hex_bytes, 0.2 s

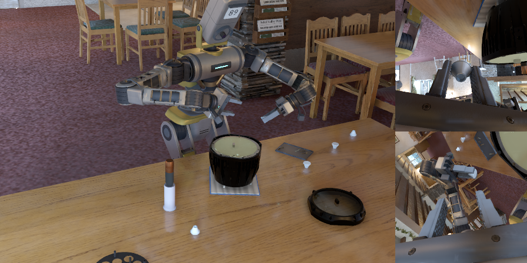R 158 683 1629, 75 37 55, -45 89 1, 45. L 305 795 1777, -82 56 -9, -6 -24 -97, 31. Base. Camera 991, 1 44 90, 100 -2 0

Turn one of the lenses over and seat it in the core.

7747439EC9BF76C7DE9626FC883784690680625CF6800800800
